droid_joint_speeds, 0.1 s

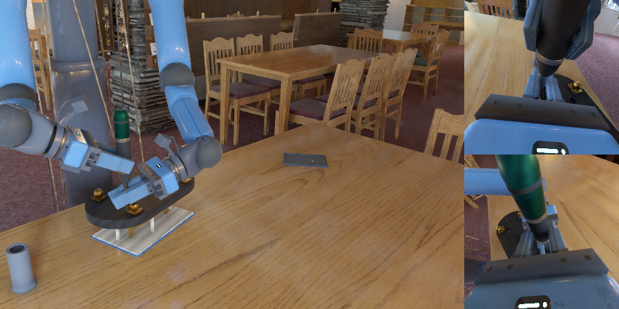R joints 12 12 92 64 -101 103, 525 -110 221, 11 87 -47, 99 -15 -3, 30. L joints -16 22 56 74 -75 84, 521 -129 139, -6 -95 -30, -100 6 2, 14. Torso joints 724. Base. Camera 1291 -403 573, -74 55 -38, 58 81 3

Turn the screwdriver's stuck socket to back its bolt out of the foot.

[0.06, 0.00, -0.08, 0.10, 0.00, -0.03, 1.00, 0.00, -0.06, 0.04, 0.07, 0.10, 0.03, 1.00, 0.000, 0.000, 0.000, 0.00]
